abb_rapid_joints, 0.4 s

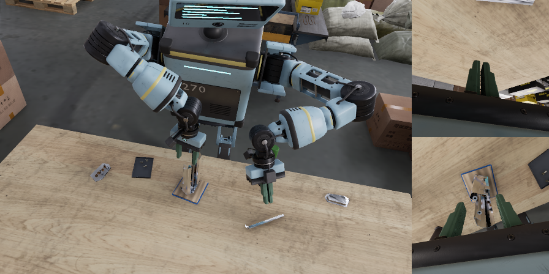R joints 141 8 -123 113 112 -55 -75, 375 -13 212, 0 0 -100, -27 -96 0, 52. L joints 129 48 -120 122 65 -81 -77, 487 278 210, 38 29 -88, -45 89 10, 4. Torso joints 456. Base. Camera 1118 129 1007, -73 -8 -67, -18 98 8
T_ROB_R: MoveAbsJ [140.5,7.7,-122.8,112.5,111.6,-54.9,-75.1], vmax, fine, tool0;
T_ROB_R: g_MoveTo 52.4;
T_ROB_L: MoveAbsJ [128.9,47.6,-119.8,121.7,65.0,-80.7,-77.4], vmax, fine, tool0;
T_ROB_L: g_MoveTo 4.0;
Set_torso [456.2];
Set_base [0.0,0.0,0.0];

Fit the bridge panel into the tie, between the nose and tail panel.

T_ROB_R: MoveAbsJ [140.9,7.5,-123.1,112.4,112.4,-54.7,-75.7], vmax, fine, tool0;
T_ROB_L: MoveAbsJ [124.4,44.9,-118.9,109.5,78.7,-82.1,-66.7], vmax, fine, tool0;
T_ROB_L: g_MoveTo 7.0;
Set_base [0.0,-0.1,0.0];
